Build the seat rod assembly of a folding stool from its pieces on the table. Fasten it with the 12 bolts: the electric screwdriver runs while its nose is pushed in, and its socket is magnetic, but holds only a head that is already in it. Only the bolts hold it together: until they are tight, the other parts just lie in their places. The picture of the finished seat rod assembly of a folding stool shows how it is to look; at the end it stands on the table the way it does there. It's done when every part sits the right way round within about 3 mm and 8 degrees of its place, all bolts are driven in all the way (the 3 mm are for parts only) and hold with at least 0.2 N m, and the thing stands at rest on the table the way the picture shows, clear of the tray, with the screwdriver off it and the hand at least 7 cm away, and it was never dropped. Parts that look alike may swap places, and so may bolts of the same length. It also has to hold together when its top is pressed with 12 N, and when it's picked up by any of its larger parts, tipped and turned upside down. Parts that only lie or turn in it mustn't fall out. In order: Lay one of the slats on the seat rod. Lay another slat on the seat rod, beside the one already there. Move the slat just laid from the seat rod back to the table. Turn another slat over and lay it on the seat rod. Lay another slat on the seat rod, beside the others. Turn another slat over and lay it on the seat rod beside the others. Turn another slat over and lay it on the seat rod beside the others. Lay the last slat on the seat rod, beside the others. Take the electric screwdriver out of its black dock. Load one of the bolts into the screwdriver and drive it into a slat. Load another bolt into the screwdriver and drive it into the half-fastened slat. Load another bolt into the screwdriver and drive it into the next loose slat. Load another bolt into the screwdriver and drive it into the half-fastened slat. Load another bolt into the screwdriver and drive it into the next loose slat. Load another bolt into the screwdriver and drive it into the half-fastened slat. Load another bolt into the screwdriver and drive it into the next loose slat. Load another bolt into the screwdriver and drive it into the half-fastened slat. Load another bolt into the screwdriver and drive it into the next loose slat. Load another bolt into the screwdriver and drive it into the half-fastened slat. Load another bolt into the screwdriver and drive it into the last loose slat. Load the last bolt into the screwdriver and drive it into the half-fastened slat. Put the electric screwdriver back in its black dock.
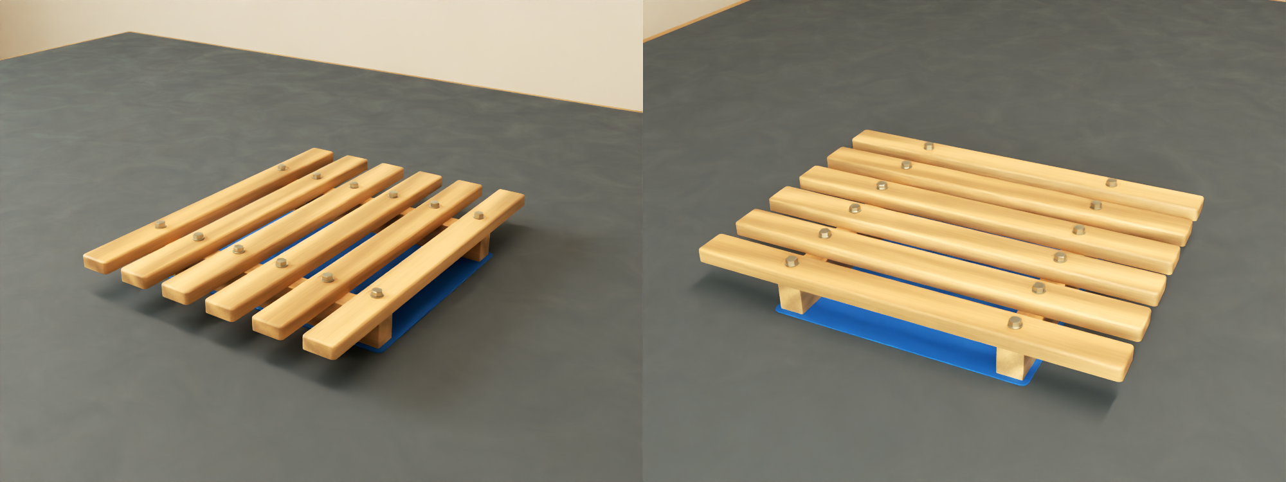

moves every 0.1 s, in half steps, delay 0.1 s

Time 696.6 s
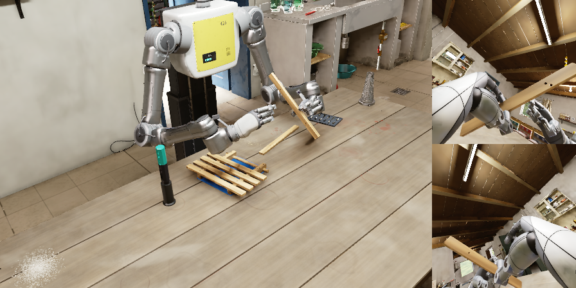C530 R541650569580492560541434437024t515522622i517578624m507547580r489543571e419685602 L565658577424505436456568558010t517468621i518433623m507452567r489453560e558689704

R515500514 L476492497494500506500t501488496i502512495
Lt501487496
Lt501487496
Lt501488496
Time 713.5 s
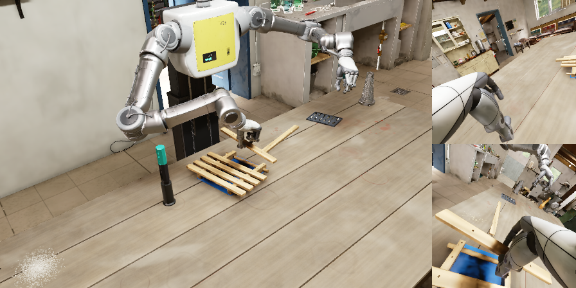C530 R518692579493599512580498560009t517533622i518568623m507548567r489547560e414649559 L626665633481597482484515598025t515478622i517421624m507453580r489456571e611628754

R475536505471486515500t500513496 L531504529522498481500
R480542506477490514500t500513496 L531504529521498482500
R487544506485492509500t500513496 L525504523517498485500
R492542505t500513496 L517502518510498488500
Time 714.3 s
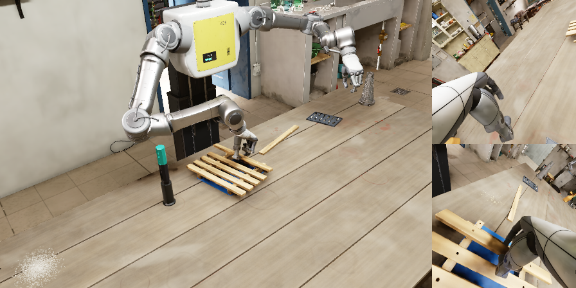C530 R512706579482598490572520566009t517533622i518568623m507548567r489547560e417652560 L636666642500600501483499598025t515478622i517421624m507453580r489456571e614620753

R497498501t500513496
Rt500513496
Rt500513496
Rt500513496
Rt500513496
Rt500513496
Rt500513496
Rt500513496
Rt500513496
Rt500513496
Rt500513496
Rt500513496
Rt500513496
Rt500513496
Rt500513496
Rt500513496
Rt500513496
Rt500513496
Rt500513496
Rt500513496
Rt500513496
Rt500513496
Rt500513496
Rt500513496
Rt500513496
Rt500513496
Rt500513496
Rt500513496
Rt500513496
Rt500513496
Rt500513496
Rt500513496
Rt500513496
Rt500513496
Rt500513496
Rt500513496
Rt500513496
Rt500513496
Rt500513496
Rt500513496
Rt500513496
Rt500513496
Rt500513496
Rt500513496
Rt500513496
Rt500513496
Rt500513496
Rt500513496
Rt500513496
Rt500513496
Rt500513496
Rt500513496
Rt500513496
Rt500513496
Rt500513496
Rt500513496
Rt500513496
Rt500513496
Rt500513496
Rt499513496
Rt499513496
Rt499513496
Rt499513496
Rt499513496
Rt499513496
Rt499513496
Rt499513496
Rt499513496
Rt499513496
Rt499513496
Rt499513496
Rt499513496
Rt499513496
Rt499513496
Rt499513496
Rt499513496
Rt499513496
Rt499513496
Rt499513496
Rt499513496
Rt499513496
Rt499513496
Rt499513496
Rt499513496
Rt499513496
Rt499513496
Rt499513496
Rt499513496
Rt499513496
Rt499513496
R499504502t499513496
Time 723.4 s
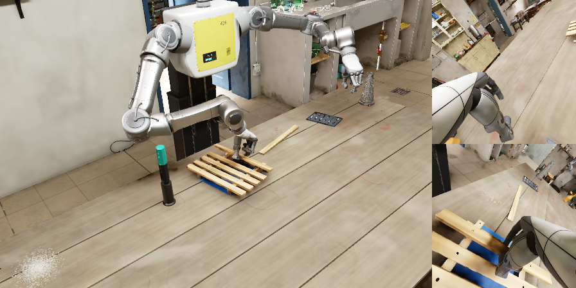C530 R512706579482598489572520566009t517533622i518568623m507548567r489547560e417652560 L636666642500600501483499598025t515478622i517421624m507453580r489456571e614620754

R500512500498498499500t499513496
R500512500t499513496
R499510502t499513496
R499506502499500497500t499513496
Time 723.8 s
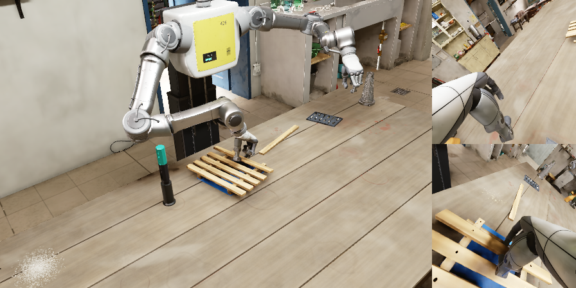C530 R513708579482598489572521566009t517533622i518568623m507548567r489547560e417653561 L636666642500600501483499598025t515478622i517421624m507453580r489456571e614620754

R497504501t499513496
R497502501t499513496
R497502501t499513496
Rt499513496
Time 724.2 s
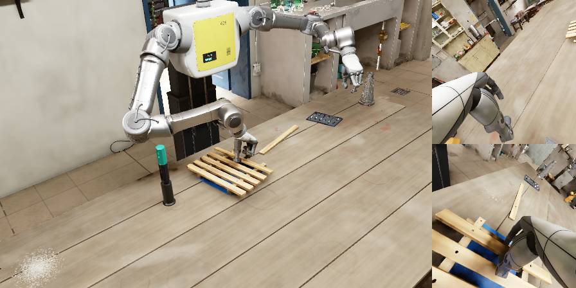C530 R513709579483598488572520566009t517533622i518568623m507548567r489547560e417654561 L636666642500600501483499598025t515478622i517421624m507453580r489456571e614620754

R497500501t499513496
Rt499513496
Rt499513496
Rt499513496
Rt499513496
Rt499513496
Rt499513496
Rt499513496
Rt499513496
Rt499513496
Rt499513496
Rt499513496
Rt499513496
Rt499513496
Rt499513496
Rt499513496
Rt499513496
Rt499513496
Rt499513496
Rt499513496
Rt499513496
Rt499513496
Rt499513496
Rt499513496
Rt499513496
Rt499513496
Rt499513496
Rt499513496
Rt499513496
Rt499513496
Rt499513496
Rt499513496
Rt499513496
Rt499513496
Rt499513496
Rt499513496
Rt499513496
Rt499513496
Rt499513496
Rt499513496
Rt499513496
Rt499513496
Rt499513496
Rt499513496
Rt499513496
Rt499513496
Rt499513496
Rt499513496
Rt499513496
Rt499513496
Rt499513496
Rt499513496
Rt499513496
Rt499513496
Rt499513496
Rt499513496
Rt499513496
Rt499513496
Rt499513496
Rt499513496
Rt499513496
Rt499513496
Rt499513496
Rt499513496
Rt499513496
Rt499513496
Rt499513496
Rt499513496
Rt498513496
Rt498513496
Rt498513496
Rt498513496
Rt498513496
Rt498513496
Rt498513496
Rt498513496
Rt498513496
Rt498513496
Rt498513496
Rt498513496
Rt498513496
R498496499t498513496
R498494499t498513496
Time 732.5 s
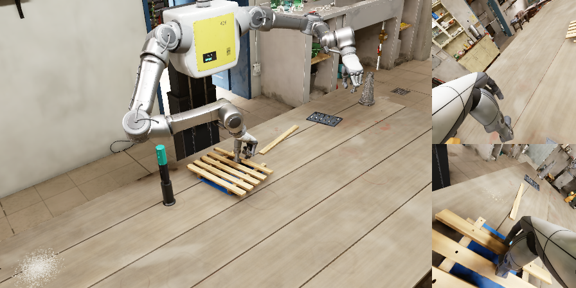C530 R513709579483598488572520566009t517533622i518568623m507548567r489547560e417654561 L636666642500600501483499598025t515478622i517421624m507453580r489456571e614620754

Rt498513496
R497498501t498513496
Rt498513496
Rt498513496
R497500501t498513496
R497502501t498513496
R497502501t498513496
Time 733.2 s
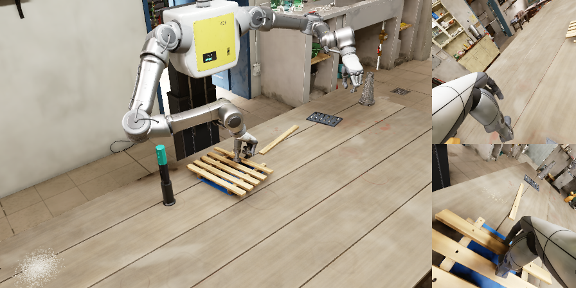C530 R513709579483598488572520566009t517533622i518568623m507548567r489547560e417654561 L636666642500600501483499598025t515478622i517421624m507453580r489456571e614620754

Rt498513496
Rt498513496
Rt498513496
Rt498513496
Rt498513496
Rt498513496
Rt498513496
Rt498513496
Rt498513496
Rt498513496
Rt498513496
Rt498513496
Rt498513496
Rt498513496
Rt498513496
Rt498513496
Rt498513496
Rt498513496
Rt498513496
Rt498513496
Rt498513496
Rt498513496
Rt498513496
Rt498513496
Rt498513496
Rt498513496
Rt498513496
Rt498513496
Rt498513496
Rt498513496
Rt498513496
Rt498513496
Rt498513496
Rt498513496
Rt498513496
Rt498513496
Rt498513496
Rt498513496
Rt498513496
Rt498513496
Rt498513496
Rt498513496
Rt498513496
Rt498513496
Rt498513496
Rt498513496
Rt498513496
Rt498513496
Rt498513496
Rt498513496
Rt498513496
Rt498513496
Rt498513496
Rt498513496
Rt498513496
Rt498513496
Rt498513496
Rt498513496
Rt498513496
Rt498513496
Rt498513496
Rt498513496
Rt498513496
Rt498513496
Rt498513496
Rt498513496
Rt498513496
Rt498513496
Rt498513496
Rt498513496
Rt498513496
Rt498513496
Rt498513496
Rt498513496
Rt498513496
Rt498513496
Rt498513496
Rt498513496
Rt498513496
Rt498513496
Rt498513496
Rt498513496
Rt498513496
Rt498513496
Rt498513496
Rt498513496
Rt498513496
Rt498513496
Rt497513496
Rt497513496
Rt498509497i501491497
Rt499502499i500498499
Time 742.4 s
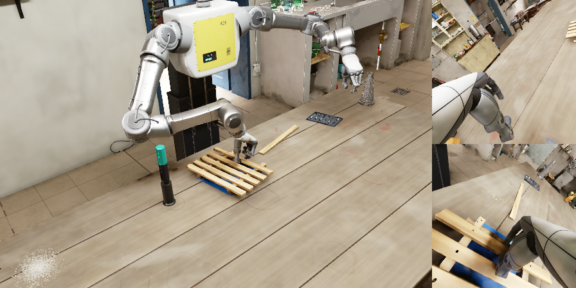C530 R513709579483598488572520566009t517533622i518568623m507548567r489547560e417654561 L636666642500600501483499598025t515478622i517421624m507453580r489456571e614620754

Rt500499500i500501500
hold
Rt500499500
Rt500499500i500500499
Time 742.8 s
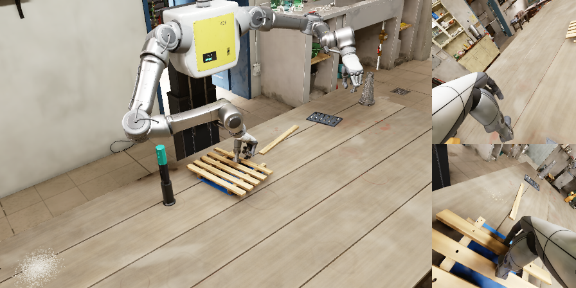C530 R513709579483598488572520566012t516531622i518570624m507548567r489547560e417654561 L636666642500600501483499598025t515478622i517421624m507453580r489456571e614620754

Rt500498500i500502500
Rt500498500i500503500
Rm500499504r500499503
Rm500499506r500499506
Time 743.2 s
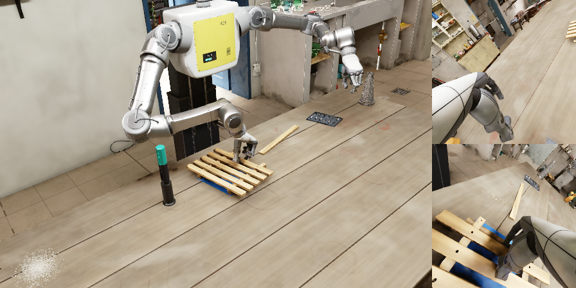C530 R513709579483598488572520566015t516529622i518572624m507548568r489547560e417654561 L636666642500600501483499598025t515478622i517421624m507453580r489456571e614620754

Rm500500506r500499506
Rm500500507r500499506
R497496501m500500506r500498505
R498494499m500499505
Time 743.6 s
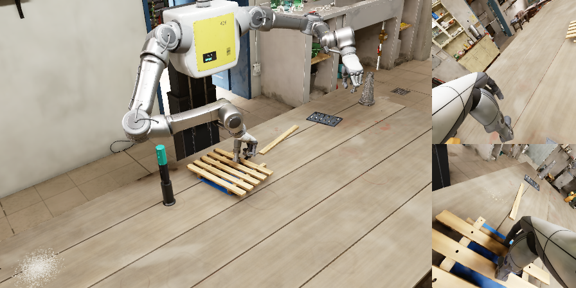C530 R513709579483598488572520566015t516528622i518573624m507548576r489545568e417654561 L636666642500600501483499598025t515478622i517421624m507453580r489456571e614620754

R498494499r500499502
Rm500500502r500500501
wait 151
Lt500499500i500501500
R499490502 L493500500500504500500
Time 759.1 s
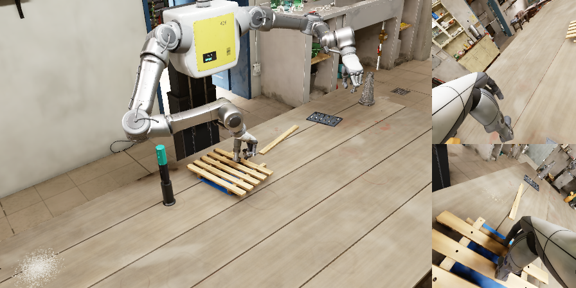C530 R513709579483598488572520566015t516528622i518573624m507547580r489544571e417653561 L636666642500600501483499598025t515478622i517421624m507453580r489456571e614620754

R498480503 L486502500500510500500t500495499i500505499m500500499r500500499
R499464502500502500500 L478504498500520500500t501490498i501510497m500500497r500500497
R499450502i500501500 L470508495500528500500t501487497i502513496m500500496
R504452505501510498500t499496500i499504500 L463512495499532502500t500502501i500497501m500500501r500500502
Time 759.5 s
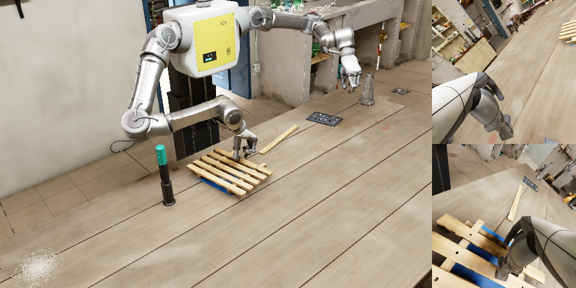C530 R513706579483598488572520566015t516528622i518573624m507547580r489544571e417652560 L634667641500600501488498599021t515476622i517424623m507453580r489456570e614619753

R510462511500520496500t499494500i499506499 L460512496499536502500
R512474518500526496500t499495500 L460512496499538502500
R510488518500526496500i500502500 L458512495499536502500
R511496516499526494500 L458512495501536503500
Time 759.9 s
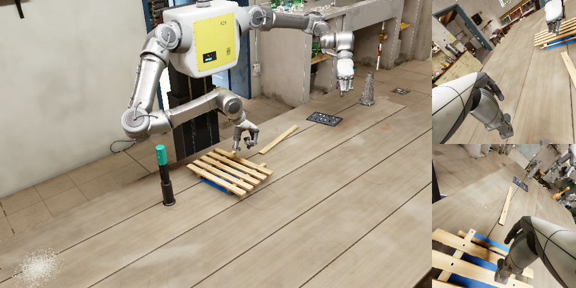C530 R515696581484598491581518556023t515523622i517578623m507547580r489544571e417652559 L626670639500600501517499599020t516475622i518424623m507453580r489456571e615618752

R511498516500526493500 L458512495501538503500
R511498516500526493500 L457512496499538502500
R511498516500526493500 L457512496499536502500
R511498519499526494500 L457514496499536502500
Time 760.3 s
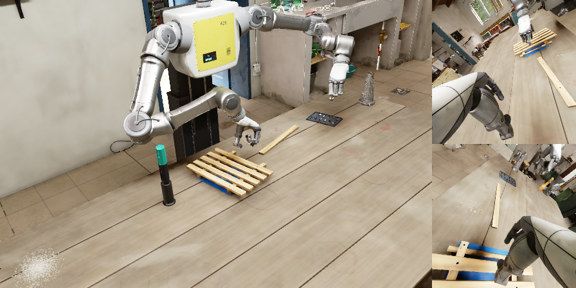C530 R518695584487599494591515539024t515523622i517578624m507547580r489544571e418658564 L617674637499600501544499590021t515475623i518423623m507453580r489456572e616620748

R510498518499526494500 L458512495499536502500
R510498518502526494500 L458514495501536503500
R510498518500526493500 L458512492502536501500
R510498518499526494500 L458512492500536500500
